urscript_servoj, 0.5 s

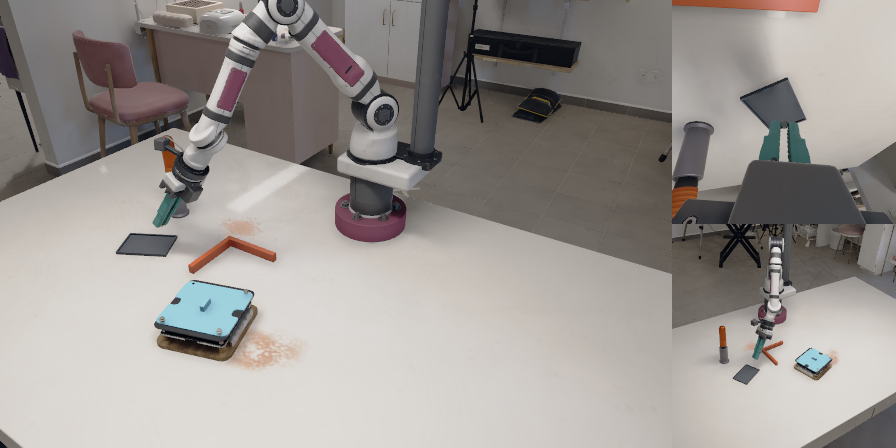R joints 34 35 116 -96 21 -42, 348 -321 843, 21 -51 -83, 97 4 22, 8. Camera 973 529 1455, -71 -46 -53, -54 84 0
servoj([0.5862, 0.6166, 2.0285, -1.6685, 0.3658, -0.7299])
rq_move(230)

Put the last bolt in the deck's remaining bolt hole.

servoj([0.5801, 0.5348, 2.0216, -0.6850, 0.3480, -1.3529])
rq_move(254)
